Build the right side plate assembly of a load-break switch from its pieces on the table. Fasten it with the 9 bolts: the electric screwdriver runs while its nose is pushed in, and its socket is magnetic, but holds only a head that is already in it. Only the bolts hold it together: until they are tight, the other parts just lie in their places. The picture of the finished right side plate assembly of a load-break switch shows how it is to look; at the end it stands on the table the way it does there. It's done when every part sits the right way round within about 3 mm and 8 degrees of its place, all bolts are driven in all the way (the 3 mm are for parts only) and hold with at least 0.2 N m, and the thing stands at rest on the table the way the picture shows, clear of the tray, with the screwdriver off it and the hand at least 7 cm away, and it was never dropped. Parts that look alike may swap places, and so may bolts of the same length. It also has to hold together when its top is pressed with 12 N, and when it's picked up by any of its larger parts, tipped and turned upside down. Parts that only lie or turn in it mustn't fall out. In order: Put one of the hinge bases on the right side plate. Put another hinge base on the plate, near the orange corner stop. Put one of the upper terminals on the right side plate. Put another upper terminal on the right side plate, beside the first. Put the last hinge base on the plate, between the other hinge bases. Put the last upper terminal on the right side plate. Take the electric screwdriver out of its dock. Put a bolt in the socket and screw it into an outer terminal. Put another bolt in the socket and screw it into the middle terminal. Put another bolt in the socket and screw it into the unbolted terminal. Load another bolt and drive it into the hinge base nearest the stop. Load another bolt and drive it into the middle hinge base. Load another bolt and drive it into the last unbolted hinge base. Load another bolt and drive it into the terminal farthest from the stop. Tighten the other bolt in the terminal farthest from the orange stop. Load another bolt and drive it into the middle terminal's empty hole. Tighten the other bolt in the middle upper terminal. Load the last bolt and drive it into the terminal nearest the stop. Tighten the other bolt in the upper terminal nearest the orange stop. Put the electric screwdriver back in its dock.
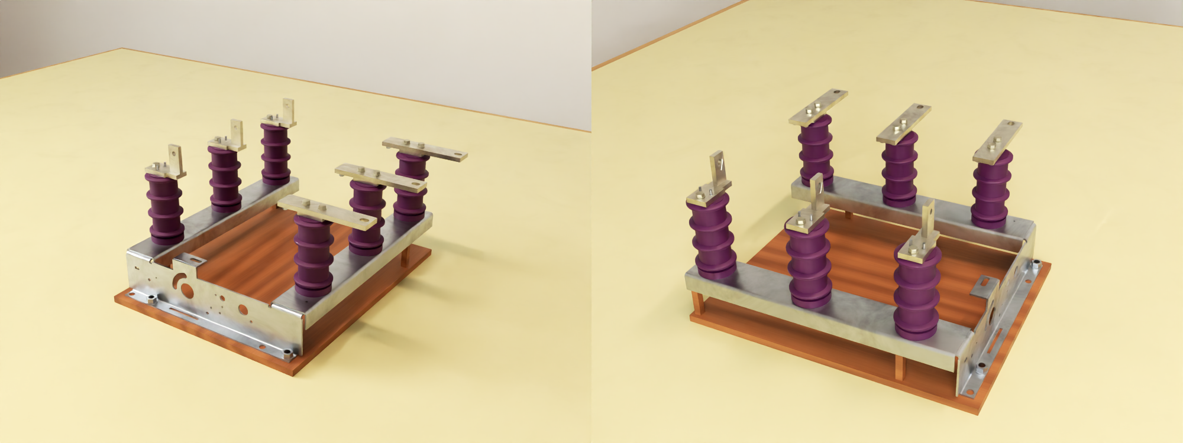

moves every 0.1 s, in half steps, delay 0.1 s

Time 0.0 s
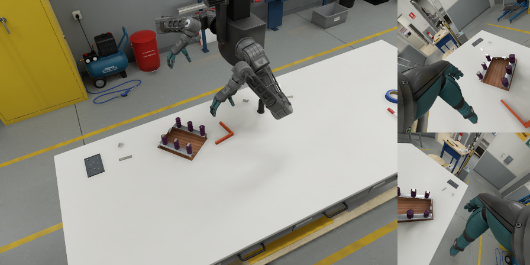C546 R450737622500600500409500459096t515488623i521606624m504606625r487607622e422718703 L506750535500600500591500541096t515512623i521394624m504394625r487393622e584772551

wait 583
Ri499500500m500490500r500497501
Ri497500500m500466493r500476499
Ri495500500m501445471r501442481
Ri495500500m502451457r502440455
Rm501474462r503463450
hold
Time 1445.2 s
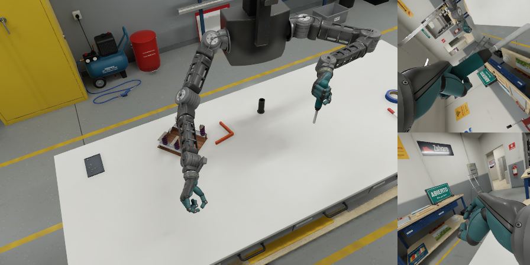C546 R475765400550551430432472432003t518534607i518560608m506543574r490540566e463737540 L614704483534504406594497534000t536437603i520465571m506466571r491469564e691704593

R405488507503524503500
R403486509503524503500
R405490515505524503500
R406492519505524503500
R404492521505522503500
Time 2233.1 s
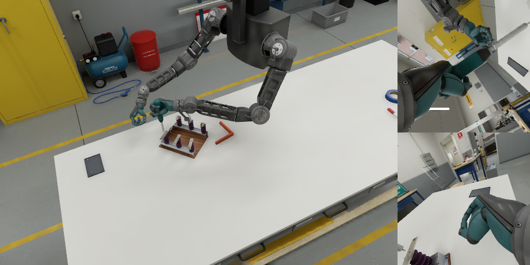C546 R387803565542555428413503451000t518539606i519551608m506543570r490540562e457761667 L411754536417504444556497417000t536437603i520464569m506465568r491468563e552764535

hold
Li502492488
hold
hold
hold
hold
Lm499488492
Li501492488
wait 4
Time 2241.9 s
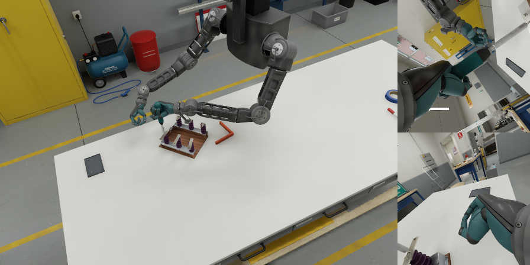C546 R387803565542555428413503451000t518539606i519551608m506543570r490540562e457761667 L411758535417504444556497417000t536437603i520464569m506465569r491468563e553764535

hold
L500500500
L503500495
L502498493
L501498498i501492488
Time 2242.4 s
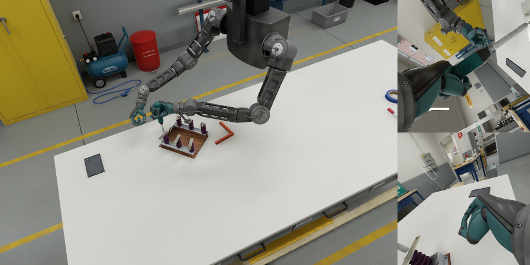C546 R387803565542555428413503451000t518539606i519551608m506543570r490540562e457761667 L411758535417504444556497417000t536437603i519464569m506465569r491468563e553764535

L500500500
L499500502
L497498505
L497498503
L496500499
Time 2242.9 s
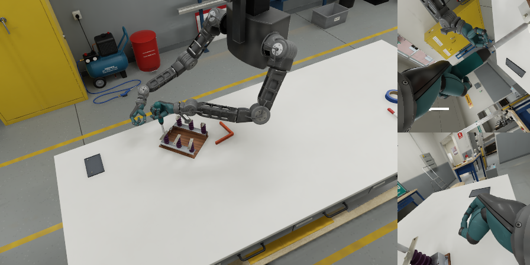C546 R387803565542555428413503451000t518539606i519551608m506543570r490540562e457761667 L411758535417504444556497417000t536437603i519464569m506465569r491468563e553764535

L499500496
L501500496
hold
L500498500i502492488
L500498502
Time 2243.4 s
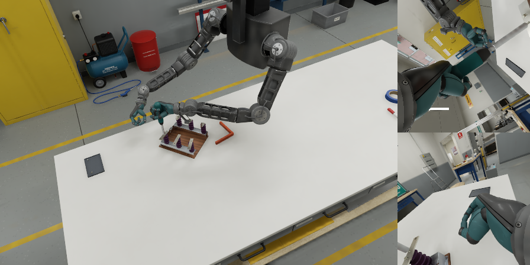C546 R387803565542555428413503451000t518539606i519551608m506543570r490540562e457761667 L411758535417504444556497417000t536437603i520464569m506465569r491468563e553764535

hold
L500500502
hold
hold
hold
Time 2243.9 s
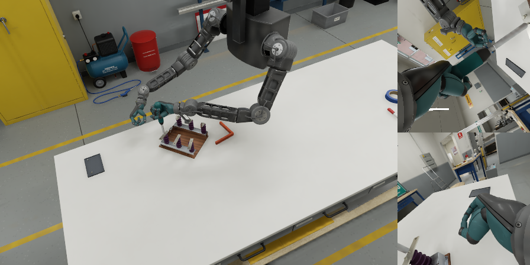C546 R387803565542555428413503451000t518539606i519551608m506543570r490540562e457761667 L411758535417504444556497417000t536437603i520464569m506465569r491468563e553764535

hold
Li501492488
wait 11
Lr500491491
hold
hold
hold
Li500492487
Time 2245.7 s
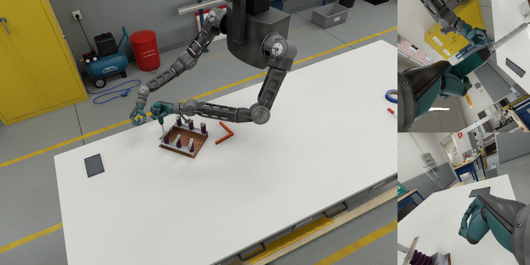C546 R387803565542555428413503451000t518539606i519551608m506543570r490540562e457761667 L411758535417504444556497417000t536437603i520464569m506465569r491468563e553764535

hold
Lr499492490
hold
hold
hold
Li501492487
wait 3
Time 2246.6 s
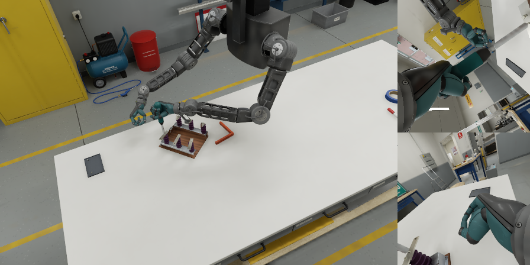C546 R387803565542555428413503451000t518539606i519551608m506543570r490540562e457761667 L411758535417504444556497417000t536437603i519464569m505465568r491468563e553764535

hold
hold
Lm499489491
hold
hold
Li502492488
hold
hold
hold
hold
Lm500488492
hold
Li501492488
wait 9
Lr499491491
hold
hold
hold
hold
hold
Lm500488491
hold
hold
hold
hold
hold
hold
hold
hold
L500500498
L500502498
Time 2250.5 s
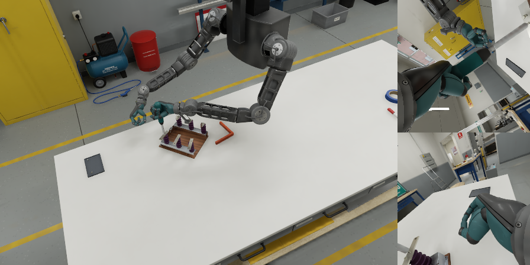C546 R387803565542555428413503451000t518539606i519551608m506543570r490540562e457761667 L411758535417504444556497417000t536437603i520464569m505465569r491468563e553764535

Lr499492490
L500502500
L500502500m500488492
L500502500
hold
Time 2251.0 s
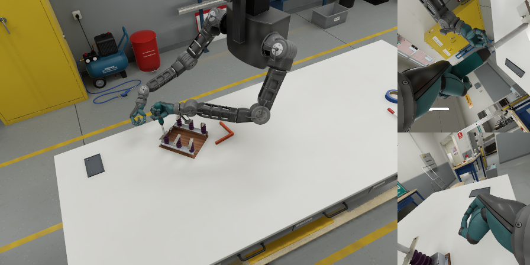C546 R387803565542555428413503451000t518539606i519551608m506543570r490540562e457761667 L411759535417504444556497417000t536437603i520464569m506465568r491468563e553764535

L500502500
hold
L500498500
hold
hold
hold
Lr500491490
Li500492488
hold
hold
Li501492488
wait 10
Lm499488491r499492490
hold
hold
hold
hold
Li502492488
Lm500488491
hold
hold
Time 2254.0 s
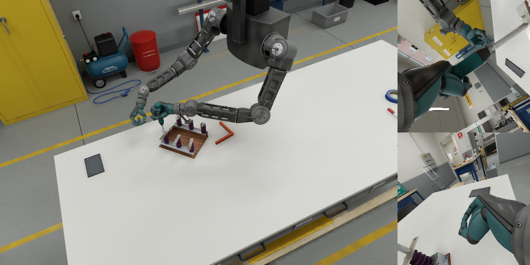C546 R387803565542555428413503451000t518539606i519551608m506543570r490540562e457761667 L411759535417504444556497417000t536437603i520464569m506465569r491468563e553764535

Li501492488
hold
hold
Lm500488492
Lr499491491
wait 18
Lr500492490
hold
hold
hold
hold
hold
hold
hold
hold
hold
Lr499492490
hold
hold
Lm499488491
Li500492488
hold
hold
L498500500
Li501492488m500488491
L498500499
L498500499
L498500499
L500500498
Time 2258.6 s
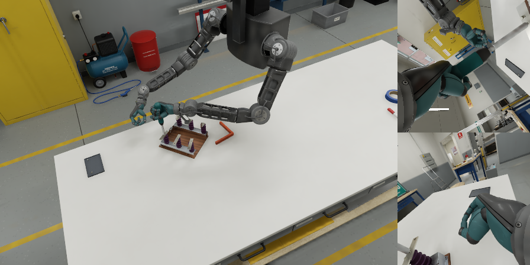C546 R387803565542555428413503451000t518539606i519551608m506543570r490540562e457761667 L411759535417504444556497417000t536437603i519464569m505465568r491468563e553764535

L501500496
L503500497
L504500501
L503500503
L499500504i502492488m500488492r499491491
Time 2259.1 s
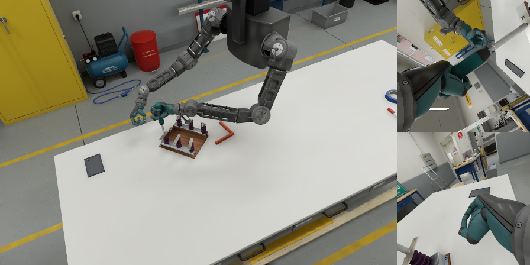C546 R387803565542555428413503451000t518539606i519551608m506543570r490540562e457761667 L412759535417504444556497417000t536437603i519464569m505465568r491468563e554764535

L497500505
L495500503
L496500499
L497500497
L501500494i501492488
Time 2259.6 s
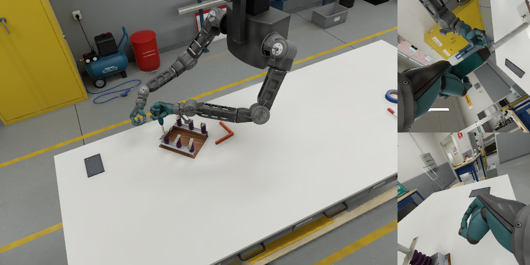C546 R387803565542555428413503451000t518539606i519551608m506543570r490540562e457761667 L411759535417504444556497417000t536437603i520464569m505465569r491467563e553764535

L503500495
L506500499
hold
hold
hold
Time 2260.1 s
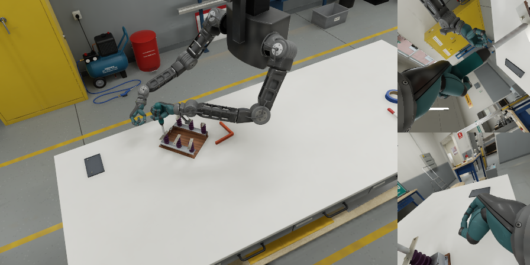C546 R387803565542555428413503451000t518539606i519551608m506543570r490540562e457761667 L412759535417504444556497417000t536437603i520464569m505465569r491468563e553764535

Lr500492490
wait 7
Lm500489491
hold
hold
hold
hold
hold
Lr499491491
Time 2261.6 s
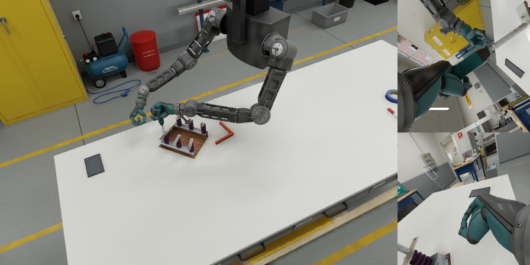C546 R387803565542555428413503451000t518539606i519551608m506543570r490540562e457761667 L412759535417504444556497417000t536437603i520464569m506465568r491468563e553764535

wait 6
Lm500488492
hold
hold
Li501492487
hold
hold
Lm499488491
hold
hold
hold
L499500502
L497500503
L495500503
hold
hold
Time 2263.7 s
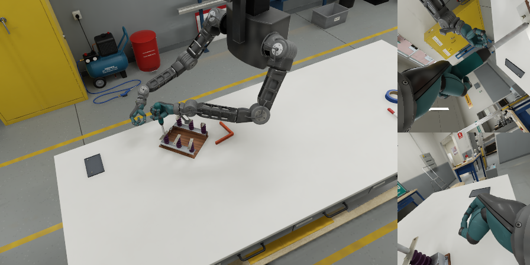C546 R387803565542555428413503451000t518539606i519551608m506543570r490540562e457761667 L411759535417504444556497417000t536437603i520464569m505465569r491467563e553764535

hold
L498500500
Lm500488491
hold
hold
Lr499492490
hold
hold
Li501492488
hold
Lm501488492
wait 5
Lm500488491r500492490
hold
hold
Lm499488492
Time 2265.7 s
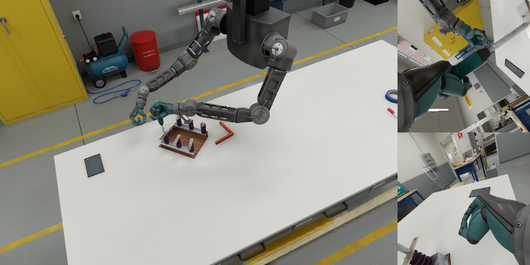C546 R387803565542555428413503451000t518539606i519551608m506543570r490540562e457761667 L411759535417505444556496417000t536437603i520464569m505465569r491468563e552764535

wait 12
L502500500
L504498499m500488491
L504498499i502492488
L503498497
L503500497
hold
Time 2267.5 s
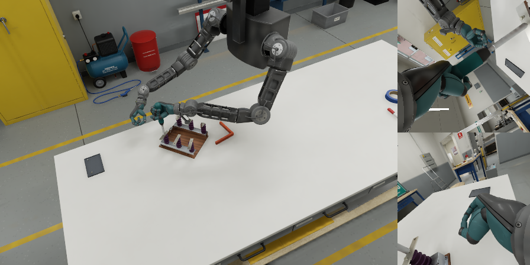C546 R387803565542555428413503451000t518539606i519551608m506543570r490540562e457761667 L412759535417504444556497417000t536437603i520464569m506465568r491468563e553764535

hold
hold
hold
hold
Li501492488
hold
hold
hold
hold
Lr499491491
hold
hold
hold
hold
hold
hold
hold
Li501492488m500488492
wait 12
Li500492488
hold
hold
L498500500m499489491
L495500503i501492488
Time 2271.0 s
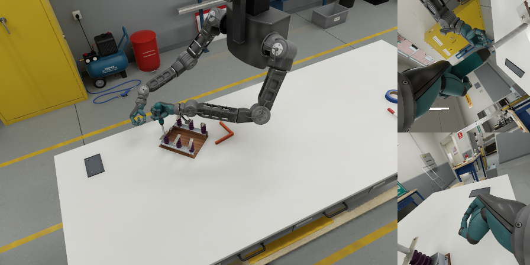C546 R387803565542555428413503451000t518539606i519551608m506543570r490540562e457761667 L412759535417504444556497417000t535437603i519464569m506465569r491468563e554764535

L495500503
L497500503
Lr499492490
Lm500488491
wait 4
Li502492488
hold
hold
Lm501488491
hold
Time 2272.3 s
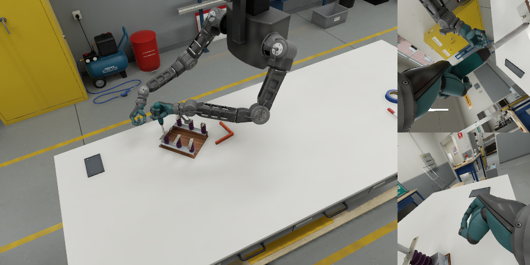C546 R387803565542555428413503451000t518539606i519551608m506543570r490540562e457761667 L411759535417504444556496417000t536437603i520464569m506465568r490468563e553764535

Lr500492490
hold
hold
hold
Li501492488m499488492
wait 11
Lm500488491
hold
hold
hold
Lr499492490
hold
L502504500
L503506497
L503508497
L502508500
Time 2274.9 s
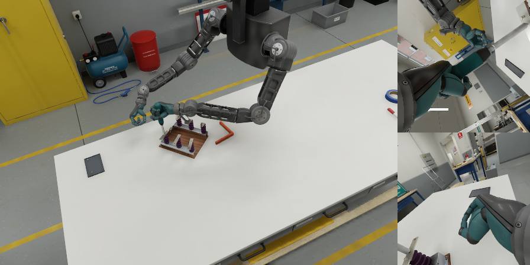C546 R387803565542555428413503451000t518539606i519551608m506543570r490540562e457761667 L411759535417504444556497417000t536437603i520464569m505465569r491468563e553764535

L500508500
L500510500
hold
L500510500
hold
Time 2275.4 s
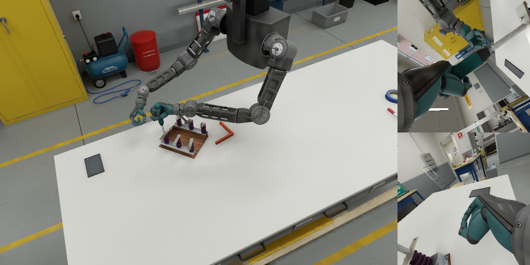C546 R387803565542555428413503451000t518539606i519551608m506543570r490540562e457761667 L411760535417505444556497417000t536437603i520464569m505465569r491468563e553764535

hold
L502510500
hold
hold
L500510500
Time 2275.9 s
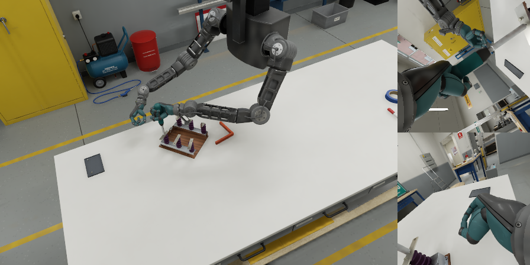C546 R387803565542555428413503451000t518539606i519551608m506543570r490540562e457761667 L411760535417505444556497417000t536437603i520464569m505465569r491468563e553764535

Lr500492490
hold
L502510500
hold
hold
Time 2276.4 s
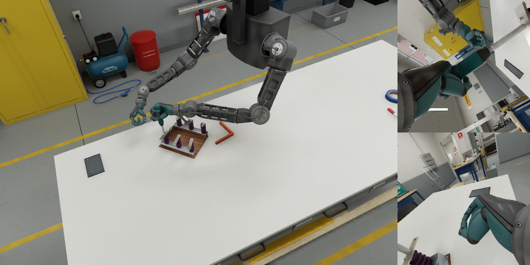C546 R387803565542555428413503451000t518539606i519551608m506543570r490540562e457761667 L411761535417505444556497417000t536437603i520464569m505465569r491468563e553764535

hold
L502510500
hold
hold
L502512500
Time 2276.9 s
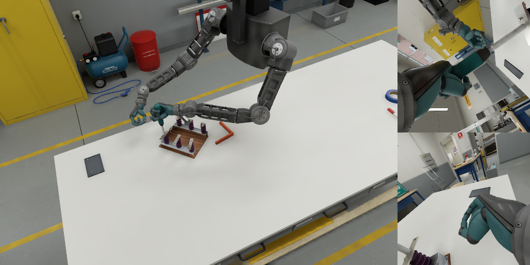C546 R387803565542555428413503451000t518539606i519551608m506543570r490540562e457761667 L411761535417505444556497417000t536437603i520464569m505465569r491468563e553764535

hold
hold
hold
hold
hold
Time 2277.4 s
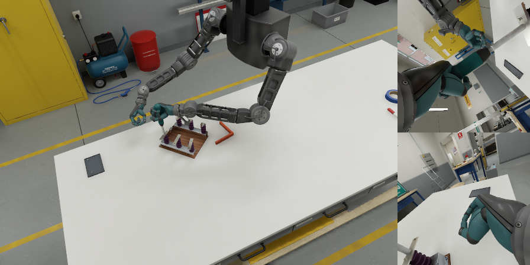C546 R387803565542555428413503451000t518539606i519551608m506543570r490540562e457761667 L411761535417505444556497417000t536437603i520464569m505465569r491468563e553764535

hold
hold
L502512501
hold
hold
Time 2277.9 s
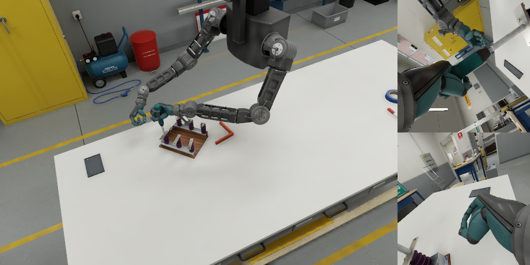C546 R387803565542555428413503451000t518539606i519551608m506543570r490540562e457761667 L411761535417505444556497417000t536437603i520464569m505465569r491468563e553764535

L500510500
hold
L502510500
hold
L502512500
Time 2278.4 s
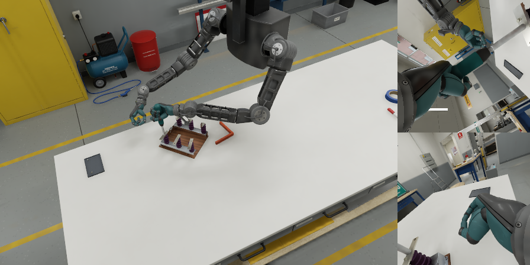C546 R387803565542555428413503451000t518539606i519551608m506543570r490540562e457761667 L411761535417505444556497417000t536437603i520464569m505465569r491468563e553764535

hold
hold
hold
hold
hold
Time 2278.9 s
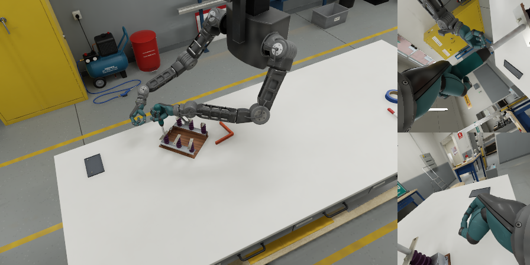C546 R387803565542555428413503451000t518539606i519551608m506543570r490540562e457761667 L411761535417505444556497417000t536437603i520464569m505465568r491468562e553764535

hold
L502512500
hold
Lm501488492
Lr499491491
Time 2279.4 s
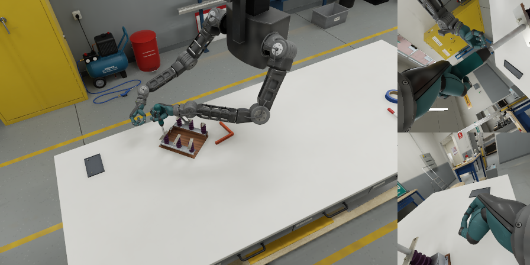C546 R387803565542555428413503451000t518539606i519551608m506543570r490540562e457761667 L411761535417505444556497417000t536437603i520464569m505465568r491468562e553764535

hold
Lm500488492
hold
hold
hold
